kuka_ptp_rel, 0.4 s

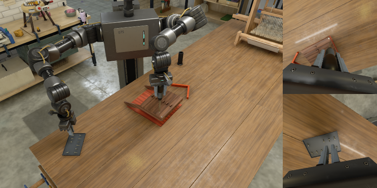R joints 96 45 -115 82 -71 7 50, 560 -418 68, 0 0 -100, -97 23 0, 9. L joints 120 8 -116 91 -69 30 -9, 543 88 249, 0 0 -100, 0 -100 0, 35. Torso joints 681. Base. Camera 1377 -139 1008, -74 11 -66, 17 98 -3

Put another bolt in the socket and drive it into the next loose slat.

R: PTP_REL {A1 -1.44, A2 -0.27, A3 -0.02, A4 -0.87, A5 1.09, A6 -0.54, A7 -0.42}
R: GRIP(9.6)
L: GRIP(24.6)
